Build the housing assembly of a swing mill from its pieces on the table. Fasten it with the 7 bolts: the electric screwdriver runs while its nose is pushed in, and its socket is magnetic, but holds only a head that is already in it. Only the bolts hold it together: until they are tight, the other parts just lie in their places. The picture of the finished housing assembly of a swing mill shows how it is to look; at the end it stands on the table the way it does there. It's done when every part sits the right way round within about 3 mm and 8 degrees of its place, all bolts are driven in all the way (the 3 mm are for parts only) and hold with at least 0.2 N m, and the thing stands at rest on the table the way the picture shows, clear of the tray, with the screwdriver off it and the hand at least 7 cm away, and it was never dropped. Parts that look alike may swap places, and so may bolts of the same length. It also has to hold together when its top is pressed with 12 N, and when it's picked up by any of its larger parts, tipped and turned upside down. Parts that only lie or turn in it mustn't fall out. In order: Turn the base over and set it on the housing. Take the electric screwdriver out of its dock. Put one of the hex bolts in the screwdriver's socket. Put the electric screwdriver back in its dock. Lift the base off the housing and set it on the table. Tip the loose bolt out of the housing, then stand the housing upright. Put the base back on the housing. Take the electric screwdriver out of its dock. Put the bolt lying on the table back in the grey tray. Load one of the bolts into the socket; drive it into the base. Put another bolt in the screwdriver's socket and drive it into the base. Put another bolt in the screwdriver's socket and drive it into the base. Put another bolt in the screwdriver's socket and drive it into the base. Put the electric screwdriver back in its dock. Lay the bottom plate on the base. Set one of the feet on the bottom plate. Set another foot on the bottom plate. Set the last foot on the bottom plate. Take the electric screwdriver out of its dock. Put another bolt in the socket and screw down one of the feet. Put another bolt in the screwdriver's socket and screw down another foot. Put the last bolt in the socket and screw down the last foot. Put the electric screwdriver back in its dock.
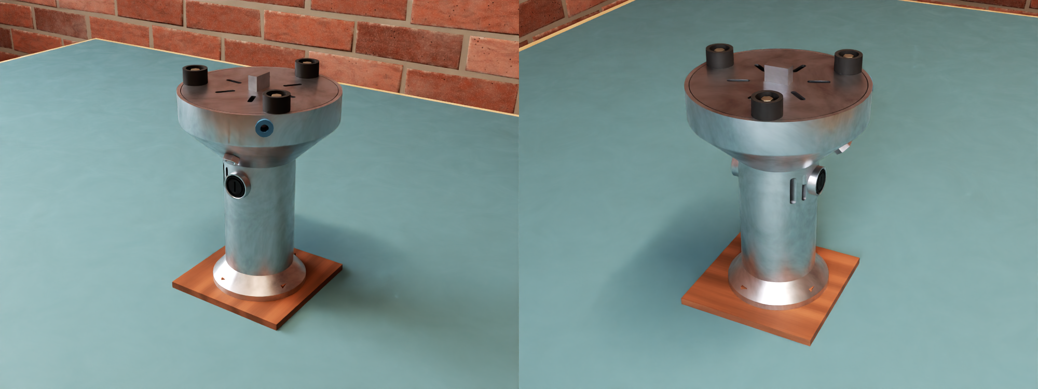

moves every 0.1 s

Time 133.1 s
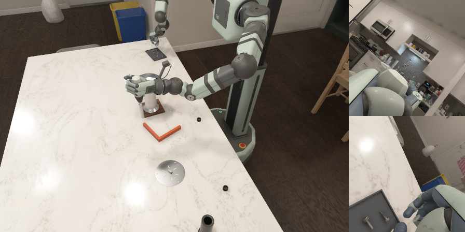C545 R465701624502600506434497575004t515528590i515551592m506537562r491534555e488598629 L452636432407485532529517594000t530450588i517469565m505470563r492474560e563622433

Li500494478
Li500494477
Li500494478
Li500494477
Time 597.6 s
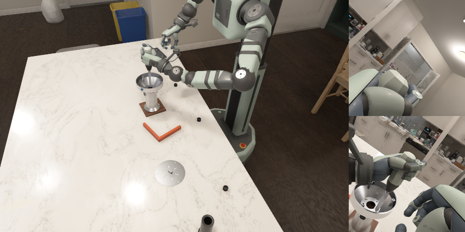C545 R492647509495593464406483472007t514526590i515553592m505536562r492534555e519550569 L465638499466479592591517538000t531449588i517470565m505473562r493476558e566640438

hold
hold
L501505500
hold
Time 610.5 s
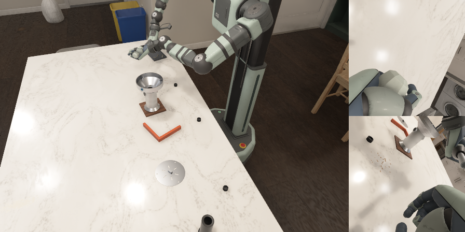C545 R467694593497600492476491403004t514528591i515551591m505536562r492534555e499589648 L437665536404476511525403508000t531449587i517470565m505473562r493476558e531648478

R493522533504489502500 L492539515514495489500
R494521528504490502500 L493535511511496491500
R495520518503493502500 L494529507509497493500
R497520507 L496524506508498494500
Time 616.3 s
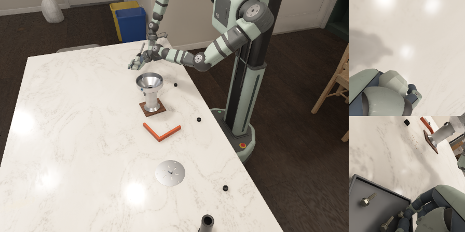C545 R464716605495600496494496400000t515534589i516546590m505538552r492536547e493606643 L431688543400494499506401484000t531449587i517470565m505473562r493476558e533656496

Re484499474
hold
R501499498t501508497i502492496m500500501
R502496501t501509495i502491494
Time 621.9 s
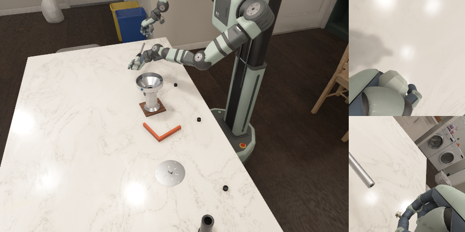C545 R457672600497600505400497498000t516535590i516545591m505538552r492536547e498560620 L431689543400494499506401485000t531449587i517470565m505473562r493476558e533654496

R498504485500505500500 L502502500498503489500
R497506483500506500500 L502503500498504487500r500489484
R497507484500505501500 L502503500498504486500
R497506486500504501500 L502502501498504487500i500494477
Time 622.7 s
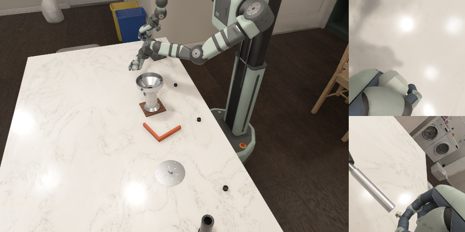C545 R454677589497600505401497510000t516535590i516545591m505538552r492536547e492564603 L432693544404525508474404491000t531449587i517470565m505473562r493476558e529649502

Lr499489483
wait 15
Lr499489483
Rt501509495
hold
hold
hold
hold
hold
R501499497499497501500
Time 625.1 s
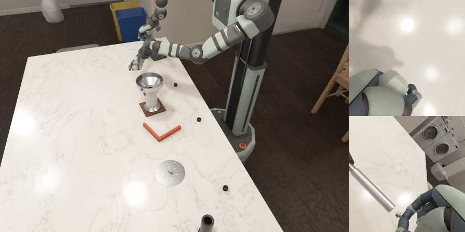C545 R454677589497600505401497510000t516535590i516545591m505538552r492536547e492564603 L432693544404525508474404491000t531449587i517470565m505473562r493476558e529649502

R501500495496492501500
R501500495496493501500 L502499500
R501500497498497501500
R501500497
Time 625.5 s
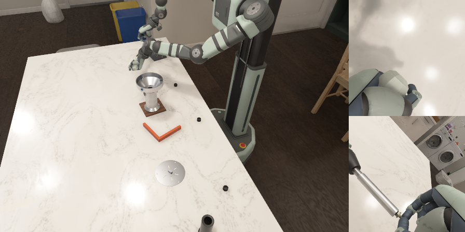C545 R454677587495600501400495502000t515535590i516545591m505538552r492536547e492565608 L432693544404526508474404491000t531449587i517470565m505473562r493476558e529649502

R500501497
hold
R501500499
R501500500501501498500
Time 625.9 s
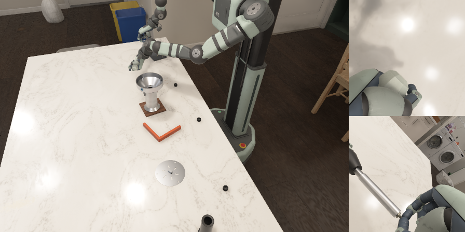C545 R453678587496600500400496501000t515535590i516545591m505538552r492536547e492566608 L432693544404526508474404491000t531449587i517470565m505473562r493476558e529649502

R501500500502503496500
R501500499504504500500 Li500494477
R501499499507503508500
R502499499508502512500
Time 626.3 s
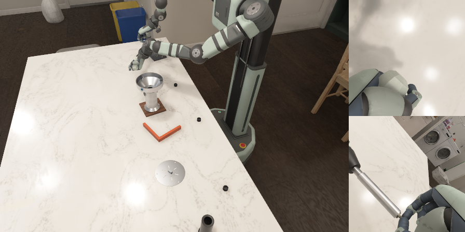C545 R453678587493600507400493506000t515535590i516545591m505538552r492536547e491566600 L432693544404526507474404492000t531449587i516470565m505473562r493476558e529649502

R503498498508502511500
R503498498506504503500
R502498499502506492500 L502498499
R501498500499507485500
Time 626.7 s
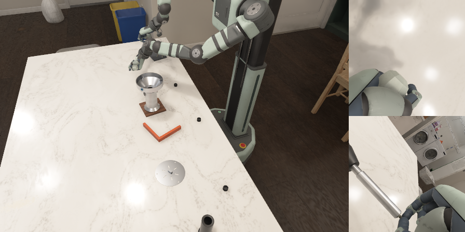C545 R454678586488598516401487509000t515535590i516545591m505538552r492536547e491568591 L432693544404525507474404491000t531449587i516470565m505473562r493476558e529649502

R501499501497506483500
R502499500499502492500e500499513
R502499499502498506500
R502498498502497509500
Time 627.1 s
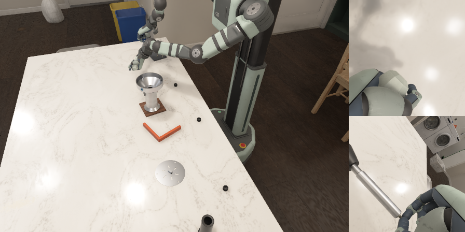C545 R454678587504599514401502515000t516535590i516545591m505538552r492536547e492566595 L432693544404526507474404492000t531449587i516470565m505473562r493476558e529649502

hold
hold
hold
hold
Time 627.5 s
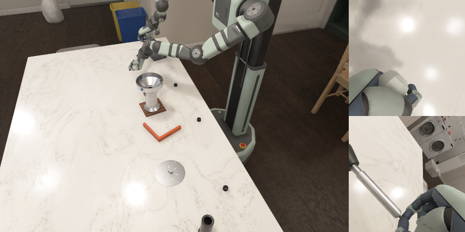C545 R454678587497599515401495513000t516535590i516545591m505538552r492536547e491566593 L432693544404526507474404491000t531449587i516470565m505473562r493476558e529649502

hold
hold
R502499499
hold
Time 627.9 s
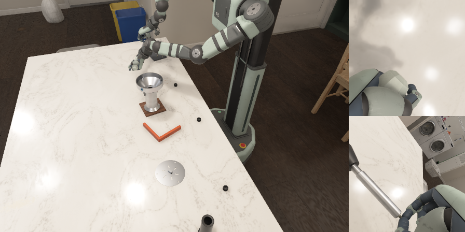C545 R454678586497599515401495513000t516535590i516545591m505538552r492536547e491566593 L432693544404526507474404491000t531449587i516470565m505473562r493476558e529649502

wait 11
Rt500505498i501494497
Rt501500500i500499500
Rt500499500i500501500
hold
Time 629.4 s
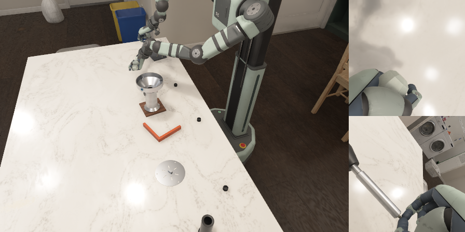C545 R454678587497599515401495513000t516534590i516546591m505538552r492536547e491567593 L432693544404526507474404491000t531449587i516470565m505473562r493476558e529649502

Rt500499500i500502500
Rt500498500i500502500
Rt499494500i499505500 Li501494477
Rt499493500i499505500m500499504r500499504
Rm500499505
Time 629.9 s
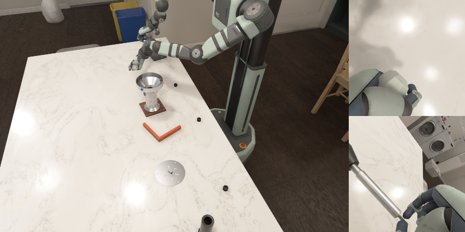C545 R454678587498599515401495513000t515531590i515549591m505538552r492536547e491567593 L432693544404525507474404491000t531449587i517470565m505473562r493476558e529649502

Rr500500505
Ri500501500m500500505r500499505
Rm500500505
Rm500500505r500499503 Li500494477
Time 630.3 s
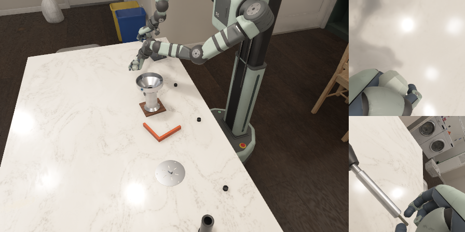C545 R454678587498599515401496513006t515526590i515552591m505537559r492534554e491567593 L432693544404525508474404491000t531449587i517470565m505473562r493476558e529649502

Rm500500502 Lr500489483
Rm500500501
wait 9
Lr499489483
hold
hold
hold
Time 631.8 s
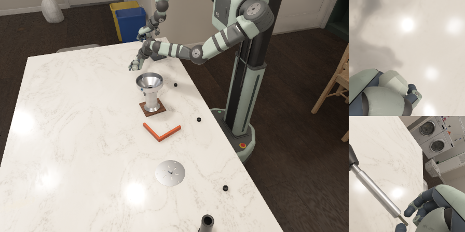C545 R454678587498599515401496513006t515526590i515553591m505537562r492534555e491567593 L432693544404525508474404491000t531449587i517470565m505473562r493476558e529649502

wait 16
R501497499 L501498496
R501492499 L499498488
R502486499 L499495481499501501500r499489482
R504480499 L502485478497502503500
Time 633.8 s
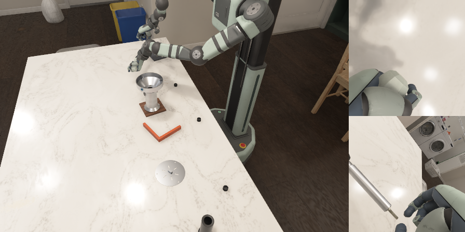C545 R454675586497599515401495513006t515526590i515553591m505537562r492534555e493564594 L431692540403525508475404492000t531449587i517470565m505473562r493476558e530650499

R506477495499499500500 L505473477495504506500
R511479485497497501500 L508460479492505509500
R514484475495496501500 L511453482490506511500
R516488470495495501500 L513452485489507512500
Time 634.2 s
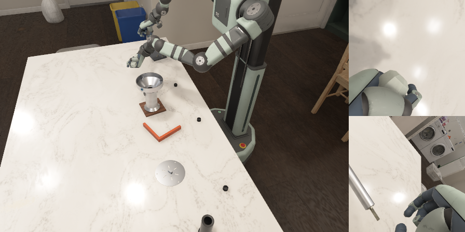C545 R458666580496599511401495509006t515526590i515553591m505537562r492534555e498557595 L434676531402513513488401506000t531449587i517470565m505473562r493476558e532651485

R516491467495495501500 L515454485488508513500
R516492468494495501500 L516455484487508514500
R517492469494494501500 L516455482487509515500r499489483
R518492469494494501500 L515455482486509516500
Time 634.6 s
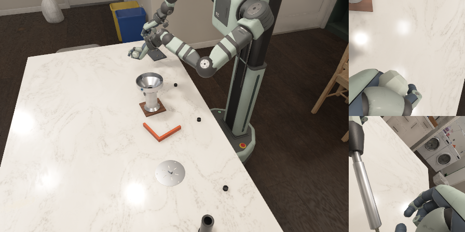C545 R464663566494600502400494501006t515526590i515553591m505537562r492534555e502554589 L441656524403495525511404526000t531449587i517470565m505473562r493476558e535646469

R518492468494494501500 L516455481485509517500
R517490469494494501500 L519456480484510518500
R517489469494495501500 L521457479483511518500
R516490469494495501500e505497492 L521460479483511519500e522468463
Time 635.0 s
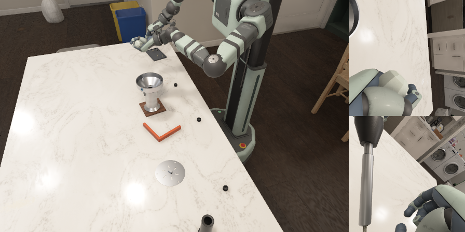C545 R472659552493599492400493494006t515526590i515553591m505537562r492534555e507551583 L449636516412478543541420544000t531449587i517470565m505473562r492476558e541631450

R516491469494494501500 L521462478482511520500
R516492471493494501500 L520465478482511520500
R516491470493494501500 L520467478482512520500r500489483
R517491469494494501500 L519473479482512520500
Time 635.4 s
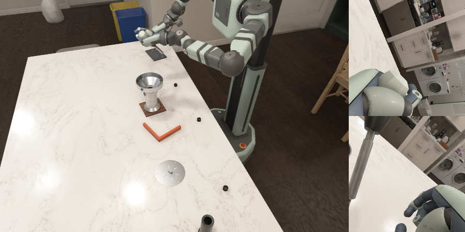C545 R478655537493598482402490485006t515526590i515553591m505537562r492534555e510550579 L459620506430469564570452553000t531449587i517470565m505473562r492476558e554621437

R517492469494495501500 L517478480482511520500
R515492469494495501500 L516482480482511520500
R513492471494495501500 L516489480482511519500e525498490
R512492474495495500500 L517498480482512519500
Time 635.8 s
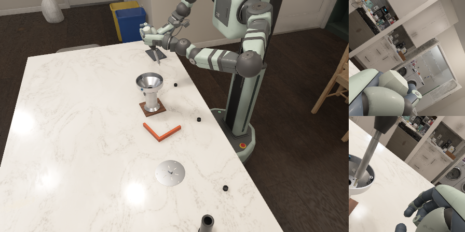C545 R484652524493596474403487479006t515526590i515553591m505537562r492534555e515550573 L466613498449470581586486549000t531449587i517470565m505473562r493476558e567618431

R512492478495495500500 L515508483485510517500
R511493482496496501500 L509521490490506511500
R509494485496497501500 L504530496495504505500
R508495488497498500500 L502530501
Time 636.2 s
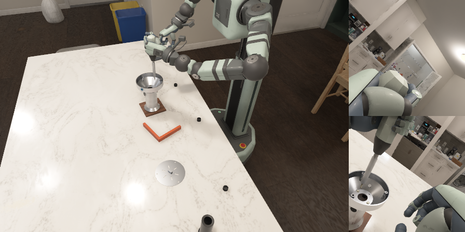C545 R489649513494594467405485474006t515526590i515553591m505537562r492534555e517550571 L471622491465478591592514538000t531449587i517470565m505473562r493476558e571621430

R508496490498498500500 L501524503499500500500
R507497493498498501500 L501517503
R505497496 L501510502
L501505502499500500500
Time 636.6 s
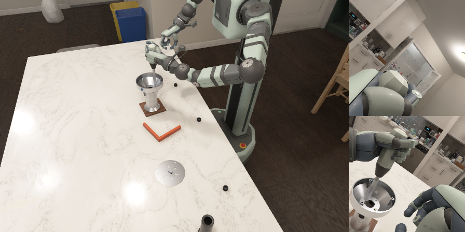C545 R492647509495593464405484472006t515526590i515553591m505537562r492534555e519550569 L471631492465478591591514538000t531449587i517470565m505473562r493476558e569625432

Lr499489484
hold
L501498502
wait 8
R501499501
hold
hold
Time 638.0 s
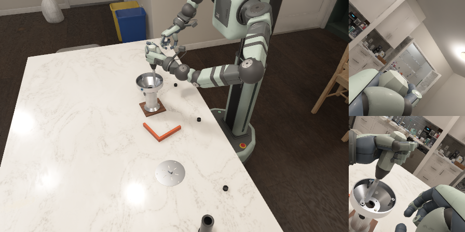C545 R492647509495593464406484472006t515526590i515553591m505537562r492534555e519550569 L471631492466478591592514538000t531449587i517470565m505473562r493476558e569625432

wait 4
L501499502
L501501503
L501502503
L501502503
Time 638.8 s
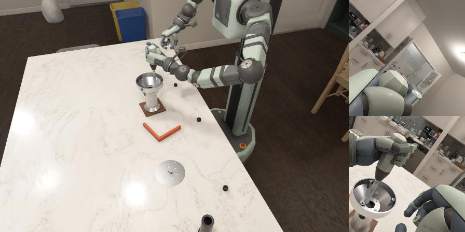C545 R492647509495593464406484472006t515526590i515553591m505537562r492534555e519550569 L471632492466478591592514538000t531449587i517470565m505473562r493476558e569626432

L501501502
hold
L501499502
L501500502
L501500502
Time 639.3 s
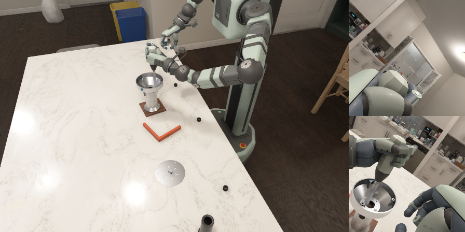C545 R492647509495593464405484472006t515526590i515553591m505537562r492534555e519550569 L471633492466478591592514538000t531449587i517470565m505473562r493476558e568626432

L501500502
L502501502
hold
L501500501
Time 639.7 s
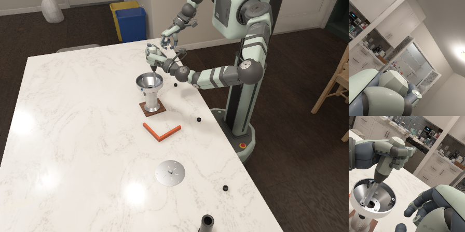C545 R492647509495593464405484472006t515526590i515553591m505537562r492534555e519550569 L472634493466478591592514538000t531449587i517470565m505473562r493476558e568627432

L501500501
L501501502
hold
L501500502
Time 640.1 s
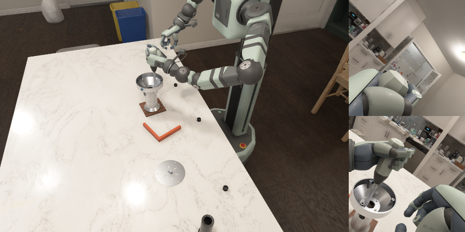C545 R492647509495593464405484472006t515526590i515553591m505537562r492534555e519550569 L472635492466478591592514538000t531449587i517470565m505473562r493476558e568627433

L502500501
L502501502
hold
L501500502
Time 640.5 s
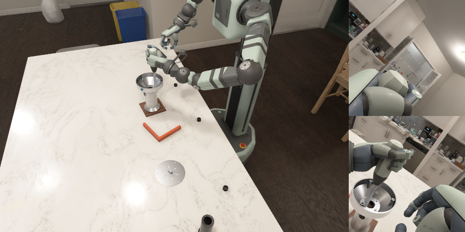C545 R492647509495593464405484472006t515526590i515553591m505537562r492534555e519550569 L472636493466478591592514538000t531449587i517470565m505473562r493476558e568627433

L500501502r500489484
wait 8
Lr499489484
hold
hold
hold
hold
hold
hold
hold
L501499502
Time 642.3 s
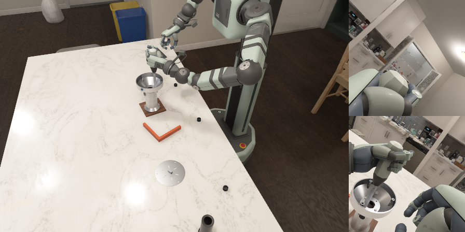C545 R492647509495593464405484472006t515526590i515553591m505537562r492534555e519550569 L472636493466479591592514538000t531449587i517470565m505473562r493476558e568628433

L501501502
L501504501
L501505501
L501507502
